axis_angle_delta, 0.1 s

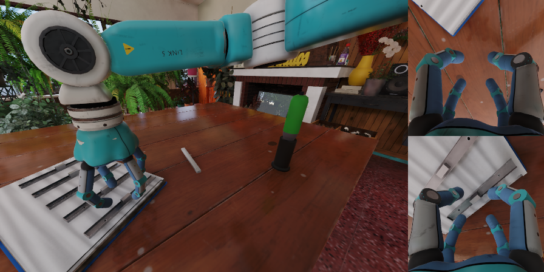R 397 -5 52, 0 0 -100, -80 -61 0, 49, tips 0 -31 123, 30 0 123, 0 31 123, -31 0 123. L 500 300 119, 0 0 -100, -80 -60 0, 48, tips 0 30 123, 31 0 123, 0 -31 123, -31 0 123. Base. Head -29 25. Camera 158 -45 247, 79 -44 -42, -49 -87 0

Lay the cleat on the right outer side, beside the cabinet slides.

right position: 0.1 0.0 0.5; gripper: 4.9; thumb: 0.0 0.0 0.0; index: 0.0 0.0 0.0; middle: 0.0 0.1 0.0; ring: 0.0 0.0 0.0
left gripper: 4.8; thumb: 0.0 0.0 0.0; index: 0.0 0.0 0.0; middle: 0.0 0.0 0.0; ring: -0.1 0.0 -0.1
base: 0.0 0.0 0.0
head: 0.2 0.0
